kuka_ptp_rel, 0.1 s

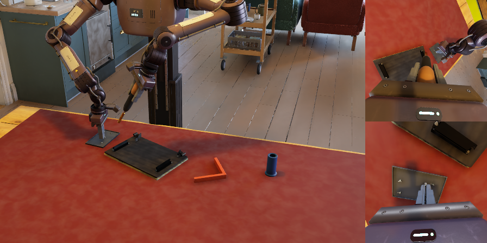R joints 43 35 -86 85 -59 -34 -152, 375 -138 31, 0 1 -100, 98 18 0, 2. L joints 91 48 -107 108 -49 11 -71, 458 71 295, 1 -50 -87, -67 -65 37, 34. Torso joints 883. Base. Camera 1922 746 1007, -85 -27 -46, -30 95 -1

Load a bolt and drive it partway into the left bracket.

R: PTP_REL {A1 0.32, A2 1.55, A3 1.38, A4 1.96, A5 -0.14, A6 1.97, A7 0.58}
R: GRIP(0.0)
L: GRIP(0.1)
